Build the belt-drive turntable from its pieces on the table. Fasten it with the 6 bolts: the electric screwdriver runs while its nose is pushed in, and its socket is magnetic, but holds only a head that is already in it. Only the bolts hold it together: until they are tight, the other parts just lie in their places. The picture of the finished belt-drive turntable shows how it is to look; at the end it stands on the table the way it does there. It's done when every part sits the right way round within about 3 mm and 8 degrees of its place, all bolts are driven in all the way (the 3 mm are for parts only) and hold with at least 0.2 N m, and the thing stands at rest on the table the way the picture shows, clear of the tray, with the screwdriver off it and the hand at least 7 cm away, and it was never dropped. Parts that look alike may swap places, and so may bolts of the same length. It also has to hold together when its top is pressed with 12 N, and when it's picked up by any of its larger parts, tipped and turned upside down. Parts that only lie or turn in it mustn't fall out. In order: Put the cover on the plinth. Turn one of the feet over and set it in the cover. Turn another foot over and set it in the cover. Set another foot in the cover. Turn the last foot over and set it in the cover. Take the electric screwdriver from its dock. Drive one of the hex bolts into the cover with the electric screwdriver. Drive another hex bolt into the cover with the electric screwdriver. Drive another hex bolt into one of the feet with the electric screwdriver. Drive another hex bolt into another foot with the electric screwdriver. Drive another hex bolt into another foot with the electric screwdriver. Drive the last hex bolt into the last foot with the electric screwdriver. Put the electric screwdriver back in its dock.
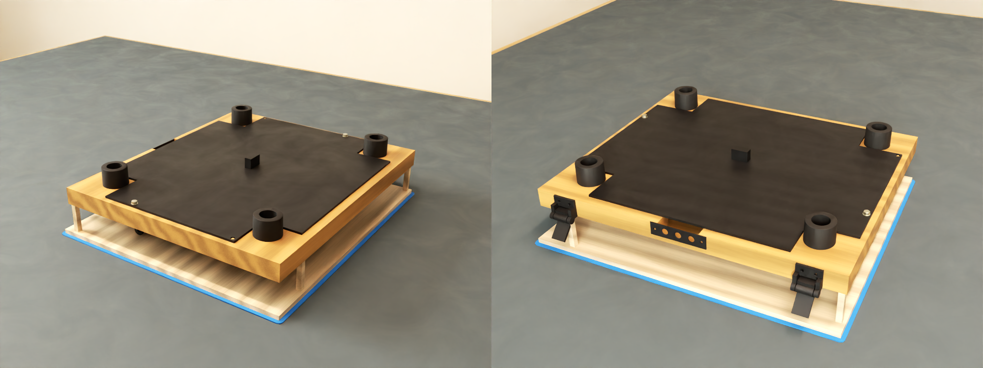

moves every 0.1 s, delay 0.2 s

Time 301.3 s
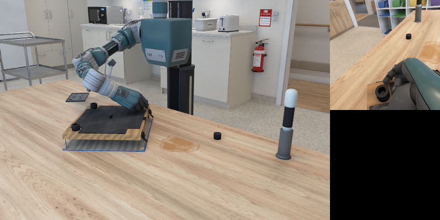C519 R476599556534570562587500452031t515513624i515575625m506543573r490540562l479539556e411567613

R497480493t501504500r500500502l500500502
R498483494r500500502
R499488496l500500501
Rl500500501
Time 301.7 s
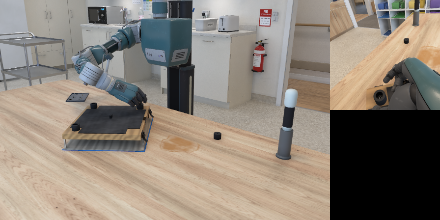C519 R474591553535570562587500451030t515515624i515577625m506543574r490540565l479539559e411563611

hold
R501500500
hold
hold
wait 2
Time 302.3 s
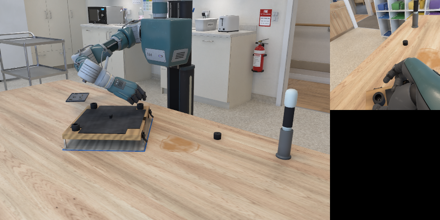C519 R474590553534570562587500452029t515516624i515577625m506543574r490540566l479539560e411562610

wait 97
R501498501
R501493501
R501486500
R501481500e497488497
R501478500
R500481501
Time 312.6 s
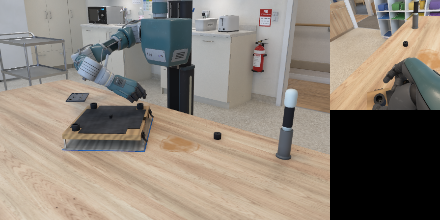C519 R474586553534570562587500452029t515516624i515577625m506543574r490540566l479539560e411560610

R501486501
R501493501
hold
R501500500
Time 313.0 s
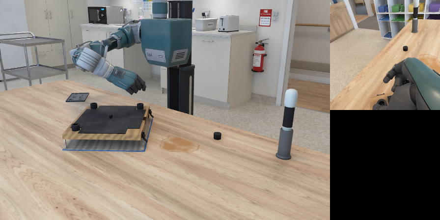C519 R474579553534570562587500451029t515516624i515577625m506543574r490540566l479539560e410557610

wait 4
B500501501
B501503508
B502507521
B504512535
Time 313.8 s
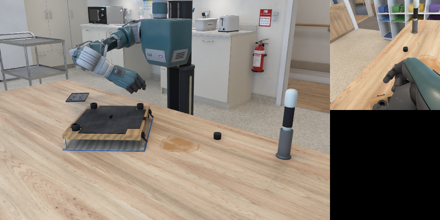C519 R474579553534570562588500452029t515516624i515577625m506543574r490540566l479539560e410557609

B505517547
B506521557
B506524565
B506526571
